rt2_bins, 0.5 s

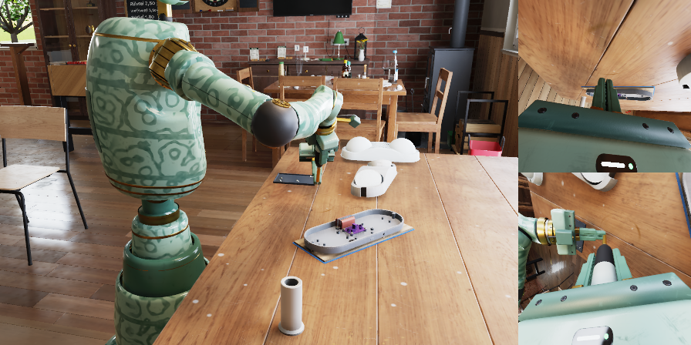R 460 -181 175, 20 54 -82, 6 -84 -54, 30. L 489 -99 68, -23 -63 -74, 94 -34 0, 1. Base. Camera -52 -1305 542, 26 91 -32, 96 -29 -2

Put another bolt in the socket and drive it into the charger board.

0 128 128 128 128 128 128 255 128 128 127 128 128 128 229 128 128 128
